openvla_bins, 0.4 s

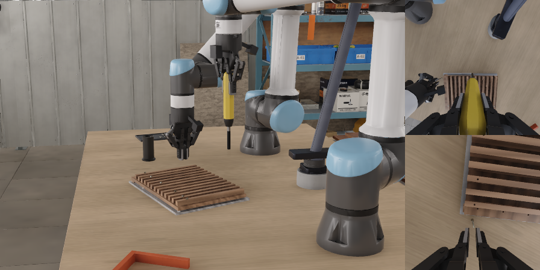R -63 55 1837, 1 98 22, -80 14 -58, 11. L 77 -144 1648, 2 97 24, 50 20 -84, 29. Camera 539, 0 -97 -23

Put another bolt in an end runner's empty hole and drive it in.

128 131 128 128 123 127 34 128 128 128 128 128 128 58
